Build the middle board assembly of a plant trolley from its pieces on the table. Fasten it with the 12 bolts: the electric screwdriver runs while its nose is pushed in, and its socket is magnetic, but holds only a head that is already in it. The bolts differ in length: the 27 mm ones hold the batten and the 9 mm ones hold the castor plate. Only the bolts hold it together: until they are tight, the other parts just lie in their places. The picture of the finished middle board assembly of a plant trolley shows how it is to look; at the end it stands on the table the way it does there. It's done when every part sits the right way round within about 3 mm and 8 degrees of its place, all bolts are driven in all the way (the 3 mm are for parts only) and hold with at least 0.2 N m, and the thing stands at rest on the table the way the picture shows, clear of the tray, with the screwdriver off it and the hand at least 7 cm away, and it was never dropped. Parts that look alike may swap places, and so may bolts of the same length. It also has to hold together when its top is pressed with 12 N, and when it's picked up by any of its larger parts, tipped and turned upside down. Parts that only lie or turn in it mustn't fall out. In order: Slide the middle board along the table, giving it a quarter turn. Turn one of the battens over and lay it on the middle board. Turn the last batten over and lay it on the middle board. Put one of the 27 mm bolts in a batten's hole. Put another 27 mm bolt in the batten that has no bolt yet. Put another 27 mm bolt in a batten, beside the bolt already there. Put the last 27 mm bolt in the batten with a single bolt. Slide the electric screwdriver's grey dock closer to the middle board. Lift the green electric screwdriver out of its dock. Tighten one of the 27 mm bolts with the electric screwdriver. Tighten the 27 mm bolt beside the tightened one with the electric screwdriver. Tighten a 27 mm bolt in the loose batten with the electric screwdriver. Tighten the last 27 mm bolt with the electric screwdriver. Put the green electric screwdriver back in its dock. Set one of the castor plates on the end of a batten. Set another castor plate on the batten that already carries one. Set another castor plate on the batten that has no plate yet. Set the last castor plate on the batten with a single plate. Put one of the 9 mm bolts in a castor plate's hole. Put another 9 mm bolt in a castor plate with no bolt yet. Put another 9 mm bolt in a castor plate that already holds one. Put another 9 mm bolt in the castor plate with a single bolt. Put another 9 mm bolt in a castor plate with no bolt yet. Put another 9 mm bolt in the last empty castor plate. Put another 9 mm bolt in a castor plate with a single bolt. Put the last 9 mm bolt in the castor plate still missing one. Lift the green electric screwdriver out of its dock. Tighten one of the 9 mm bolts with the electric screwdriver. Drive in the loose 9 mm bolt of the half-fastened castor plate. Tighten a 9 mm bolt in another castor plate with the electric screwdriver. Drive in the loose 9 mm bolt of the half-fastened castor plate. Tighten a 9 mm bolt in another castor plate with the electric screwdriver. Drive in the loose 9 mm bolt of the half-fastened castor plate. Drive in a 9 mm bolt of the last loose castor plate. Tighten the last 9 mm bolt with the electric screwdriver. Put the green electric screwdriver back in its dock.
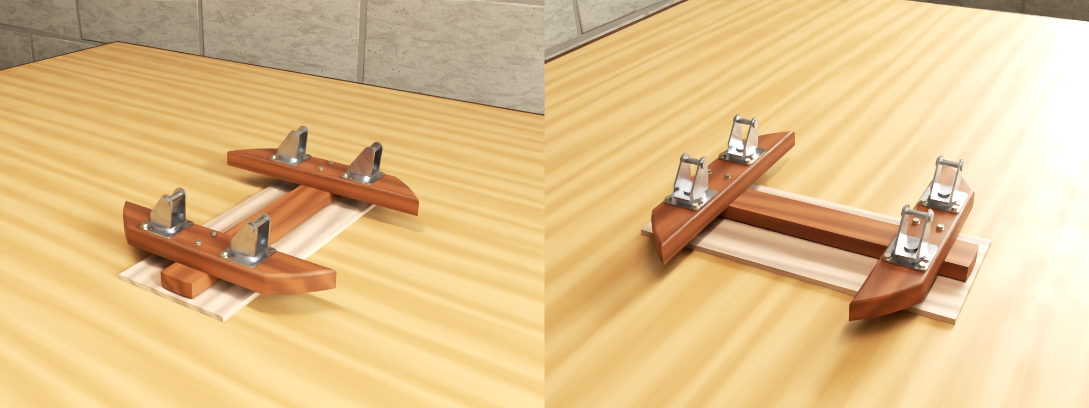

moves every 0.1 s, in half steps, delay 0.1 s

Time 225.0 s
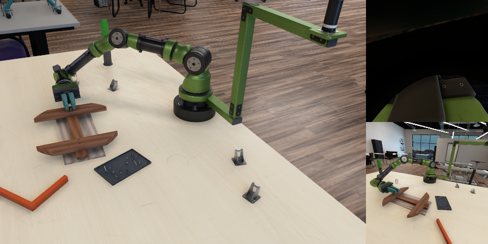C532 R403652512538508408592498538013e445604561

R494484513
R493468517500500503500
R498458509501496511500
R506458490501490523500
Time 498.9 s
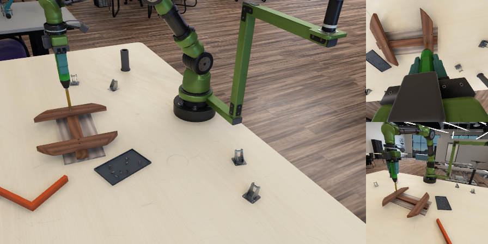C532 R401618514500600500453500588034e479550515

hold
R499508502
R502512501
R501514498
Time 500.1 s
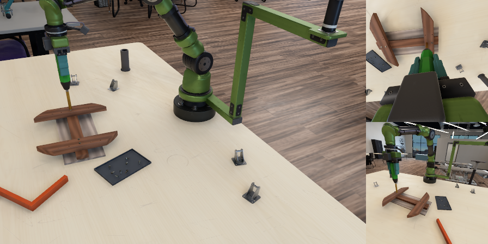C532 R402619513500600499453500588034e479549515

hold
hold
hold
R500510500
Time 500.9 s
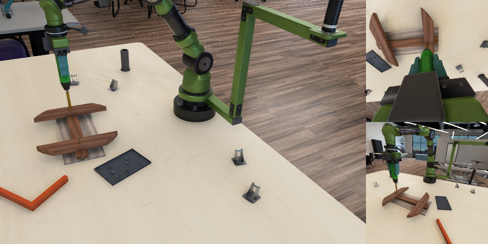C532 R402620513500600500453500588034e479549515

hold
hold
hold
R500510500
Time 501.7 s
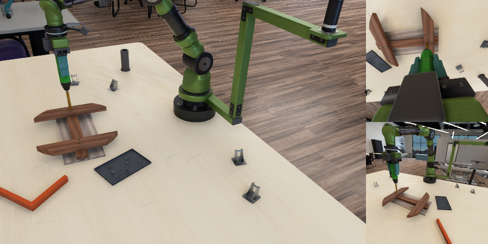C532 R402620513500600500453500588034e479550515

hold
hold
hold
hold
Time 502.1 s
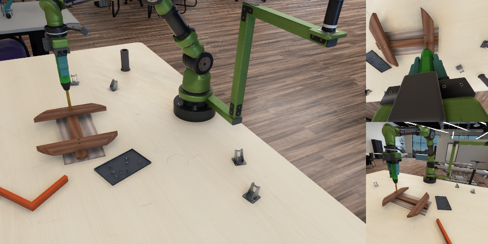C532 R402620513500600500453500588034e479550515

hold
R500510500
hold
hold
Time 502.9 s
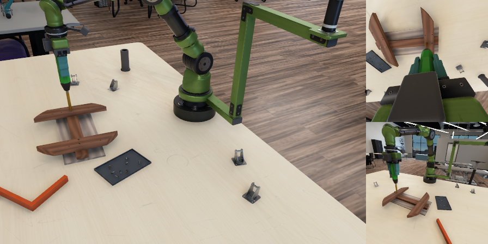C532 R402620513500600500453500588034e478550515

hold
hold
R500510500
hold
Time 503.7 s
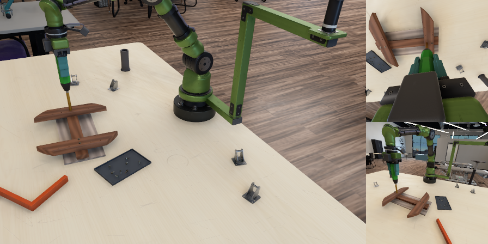C532 R402621513500600500453500588034e478550515

hold
R502508501
R502510501
hold
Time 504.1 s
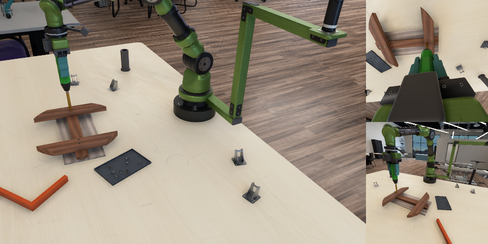C532 R402621513500600499453500588034e478550515

hold
hold
hold
hold
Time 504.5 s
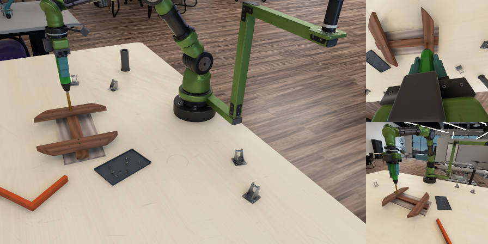C532 R402621513500600499452500588034e479550515

hold
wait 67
R500508500
R499502502
R498498506496500499500
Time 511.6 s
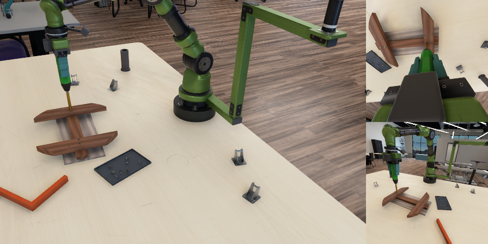C532 R402621513500600499453500588034e479550515

R493500517486500495500
R486504528477500490500
R485506532472500489500
R487508533472502489500
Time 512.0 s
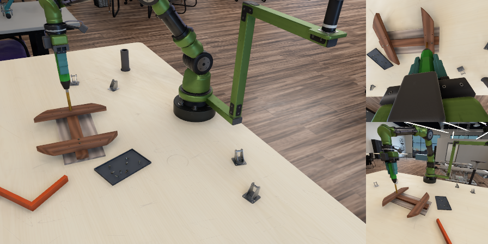C532 R400620517504599489453511588034e475551519

R487512533472502489500
R485514535472500489500
R487514533474500490500
R489508530477500493500
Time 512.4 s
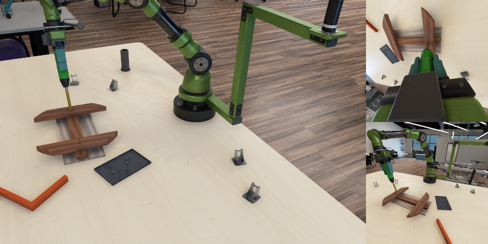C532 R397622524513594469456534583034e465557528

R491490522486500495500
R494470513498500499500
R500460497513500503500
R507462483526500510500
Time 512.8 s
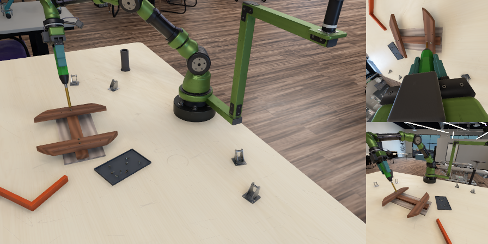C532 R395620529516590459457544579034e461560534

R516466464541500514500
R520474453548500518500
R517490459542500519500
R512504471528500514500
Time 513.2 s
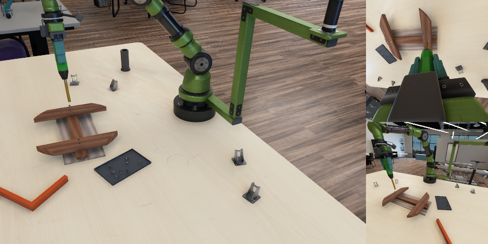C532 R398613522506599486454515587033e472552523

R508510485513500506500
R502510494
R500506500500500500500
hold
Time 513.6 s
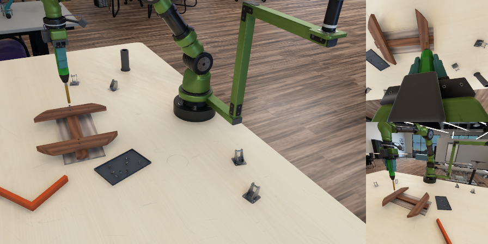C532 R400615518500600499453501589034e477549518

R500498500
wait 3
R500498500502500501500
hold
hold
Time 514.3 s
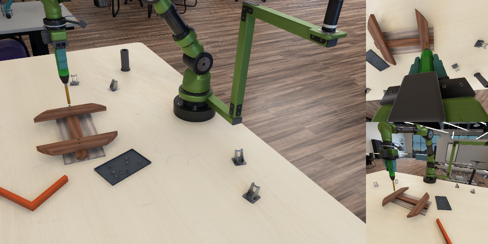C532 R400616518499600499453500588034e477549518

hold
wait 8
R500500500
R498504499
R497506500
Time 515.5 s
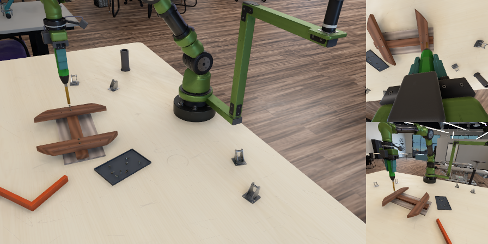C532 R400616518499600500453500588034e477549518

R499504502503500500500
R500504500
R500504500500500500500
R502504501
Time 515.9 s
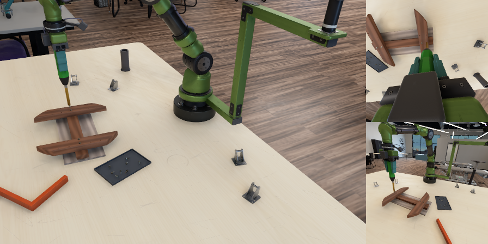C532 R399618518499600501453499588034e477550517

R500506500
R500506500
R499506502
R499506502
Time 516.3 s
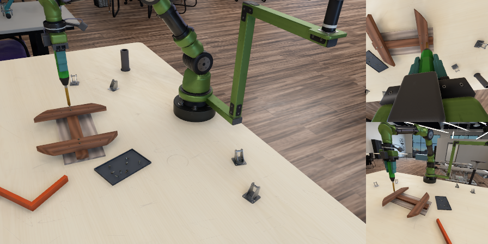C532 R399618518499600500453499589034e477550517

hold
R500506500
hold
hold
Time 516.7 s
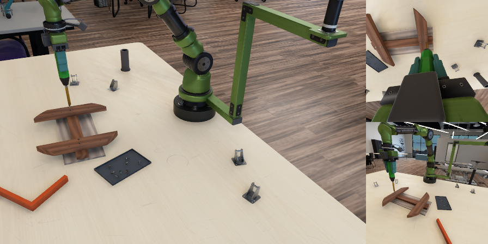C532 R399618519500600501454499589034e476550517

R498506499
hold
R500508497
R500512497
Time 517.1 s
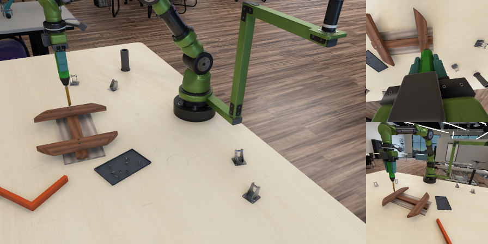C532 R399618519500600501454499589034e476550517

R498516496
R498516496
hold
hold
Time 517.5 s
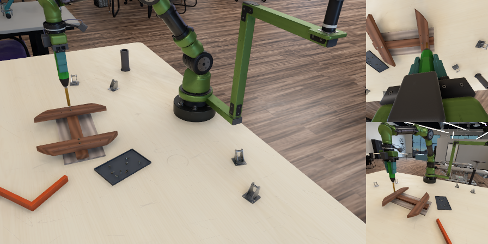C532 R399619518499600500454499589034e477550517

hold
hold
hold
hold
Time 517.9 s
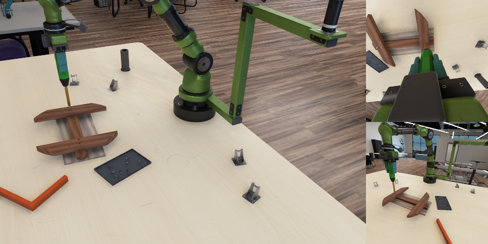C532 R399619518500600500454500589034e477550517

R499512502
hold
hold
hold
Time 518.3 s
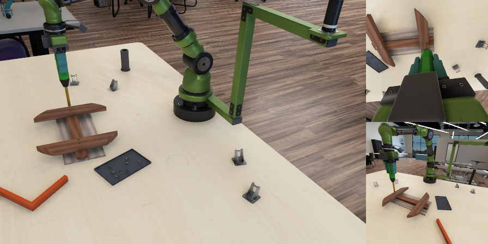C532 R399619518500600500453500589034e476550517

hold
hold
R500510500
hold
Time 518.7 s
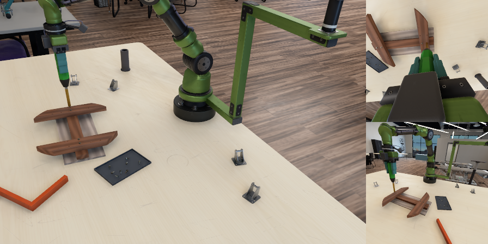C532 R399619518500600500453500589034e476550517

R500510500
hold
hold
hold
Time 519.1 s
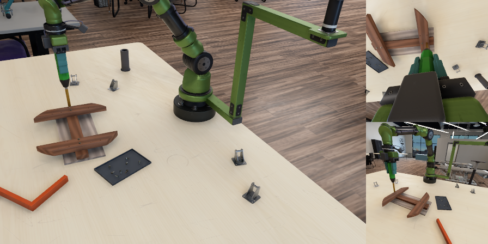C532 R399620518500600500453500589034e477550517

R500510500
hold
hold
hold
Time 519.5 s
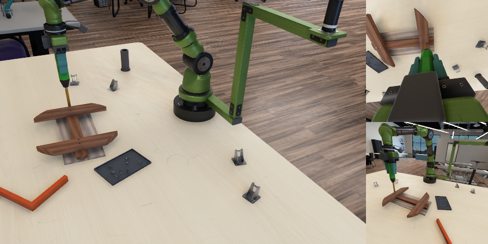C532 R400620518500600500453500589034e477550517

R500510500
hold
hold
R499510502
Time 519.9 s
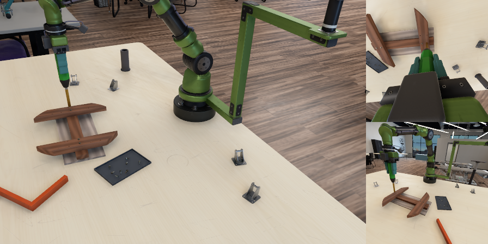C532 R400620518500600500453500589034e477550517

hold
hold
R500510500
hold
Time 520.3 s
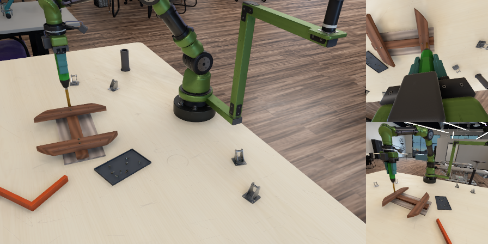C532 R399620518500600500453500589034e476550517

hold
R499510502
hold
hold
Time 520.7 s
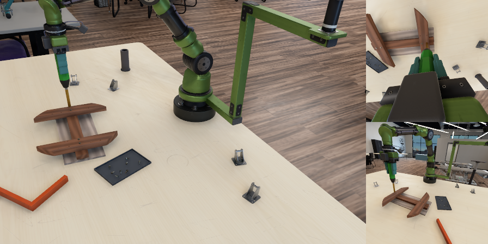C532 R399620518500600500453500589034e476550517

hold
hold
hold
R500510500
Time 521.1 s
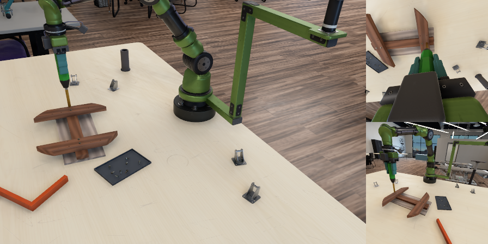C532 R399620518500600500453500589034e476550517

hold
hold
hold
R499510502
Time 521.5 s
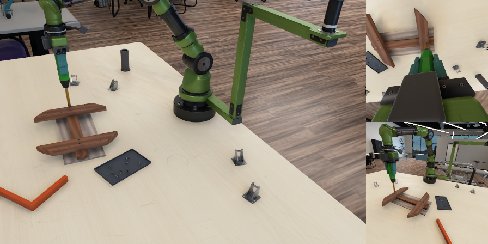C532 R399620518500600500453500589034e476550517

hold
hold
R500510500
hold
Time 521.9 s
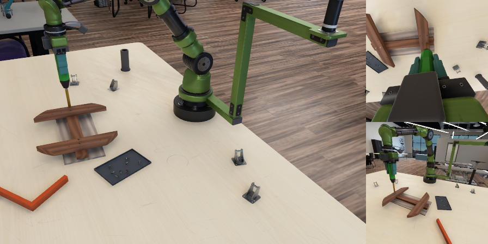C532 R399620518500600500453500589034e476550517

hold
hold
hold
hold
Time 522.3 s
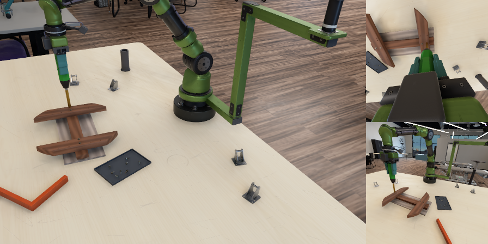C532 R399621518500600500453500589034e476550517

hold
hold
hold
hold
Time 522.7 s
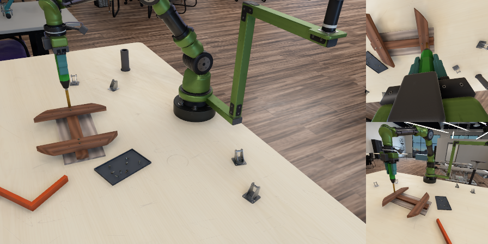C532 R399621518500600500453500589034e476550517

hold
hold
hold
R499508502
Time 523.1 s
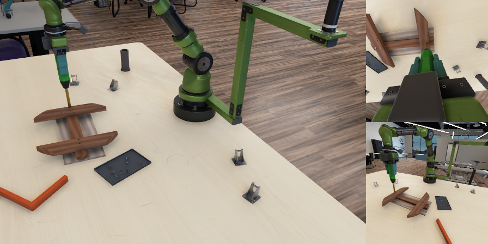C532 R400621518500600500453500588034e476550517

R499508502
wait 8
R499510502
hold
hold
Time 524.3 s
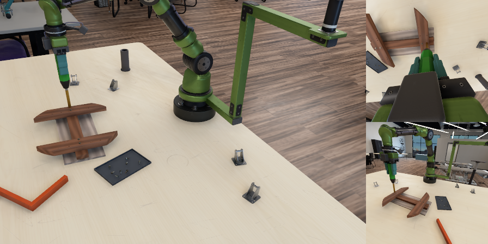C532 R399621518500600500453500588034e476550517

hold
R498510499
hold
R500510500
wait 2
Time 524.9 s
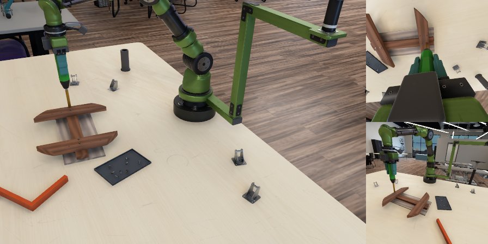C532 R399621518500600500453500588034e476550517

hold
R498510499
hold
hold
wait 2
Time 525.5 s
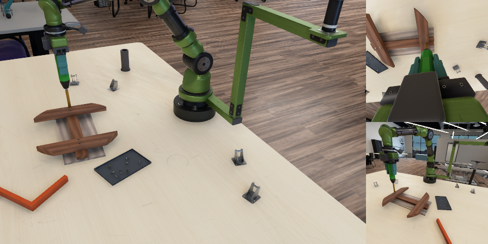C532 R399621518500600500454500589034e476550517

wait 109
R502506501
R502500504497500503500
R507498514489500506500
R512500526478500510500
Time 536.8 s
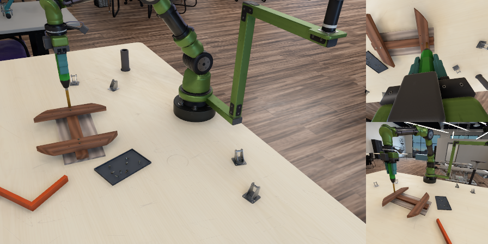C532 R400620519499600498453501589034e477550518

R515504534474500512500
R515506537471500512500
R514510539471500512500
R514512536472500513500
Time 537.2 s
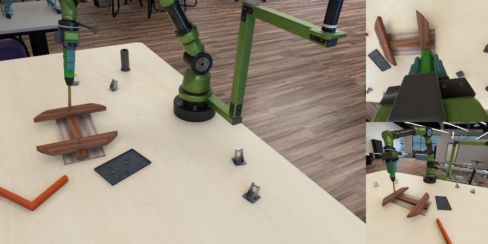C532 R403621527490597477453516587034e482545526

R513510533475500513500
R513504530478500510500
R512486529489502506500
R509462529
